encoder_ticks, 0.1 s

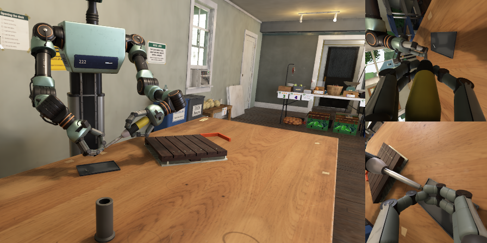R joints 25 6 71 49 -79 64, 619 -129 839, 28 67 -69, 47 -72 -50, 0, tips 0 -4 129, 12 3 130, -12 3 130. L joints 41 -5 49 57 -87 -96, 623 -14 909, 0 -88 -48, 14 48 -87, 23, tips 0 20 145, 12 -20 146, -12 -20 146. Torso joints 722. Base. Camera 1544 -415 1168, -80 56 -21, 56 83 5
2334,2116,2860,2607,1145,2771,0,0,-4,129,12,3,130,-12,3,130,2519,1991,2604,2696,1057,952,23,0,20,145,12,-20,146,-12,-20,146,722,0,0,2048

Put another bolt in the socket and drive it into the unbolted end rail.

2331,2115,2864,2606,1145,2771,0,0,0,126,12,0,128,-12,0,129,2518,1991,2607,2696,1056,954,9,0,-1,136,12,-3,139,-12,-4,141,722,0,0,2048
